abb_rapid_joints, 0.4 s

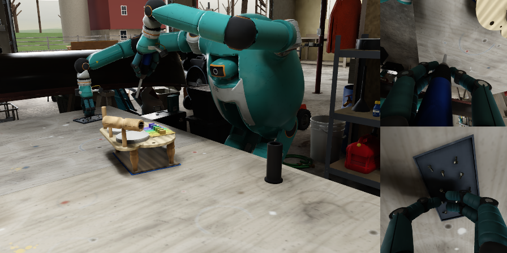R joints 70 82 -62 68 -85 74 97, 518 -538 16, 0 -1 -100, 7 100 -1, 7, tips 0 -13 129, 12 11 131, -12 11 130. L joints 107 43 -58 96 -79 77 90, 477 -70 252, -2 -49 -87, 97 19 -13, 17, tips 0 18 145, 12 -17 146, -12 -16 147. Torso joints 416. Base. Camera 1105 1008 383, -59 -76 -26, -79 62 -3
T_ROB_R: MoveAbsJ [70.2,82.1,-61.7,68.1,-85.4,73.7,96.7], vmax, fine, tool0;
T_ROB_R: g_MoveTo 6.7;
T_ROB_R: Set_thumb [0.0,-12.6,129.2];
T_ROB_R: Set_index [11.5,11.2,130.6];
T_ROB_R: Set_middle [-11.5,11.1,130.4];
T_ROB_L: MoveAbsJ [107.3,43.1,-58.3,95.9,-78.7,76.5,89.8], vmax, fine, tool0;
T_ROB_L: g_MoveTo 17.3;
T_ROB_L: Set_thumb [0.0,17.8,144.7];
T_ROB_L: Set_index [11.5,-17.0,145.9];
T_ROB_L: Set_middle [-11.5,-16.3,146.9];
Set_torso [416.3];
Set_base [0.0,0.0,0.0];

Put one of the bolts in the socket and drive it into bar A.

T_ROB_R: MoveAbsJ [68.6,82.1,-62.0,69.1,-85.5,71.8,97.9], vmax, fine, tool0;
T_ROB_R: g_MoveTo 6.4;
T_ROB_R: Set_thumb [0.0,-12.2,129.3];
T_ROB_R: Set_index [11.5,10.5,130.9];
T_ROB_R: Set_middle [-11.5,10.3,130.7];
T_ROB_L: MoveAbsJ [107.3,43.1,-58.3,96.0,-78.7,76.6,89.9], vmax, fine, tool0;
T_ROB_L: g_MoveTo 2.6;
T_ROB_L: Set_thumb [0.0,-6.5,133.5];
T_ROB_L: Set_index [11.5,10.9,129.9];
T_ROB_L: Set_middle [-11.5,3.4,138.6];
Set_base [0.0,0.2,0.0];
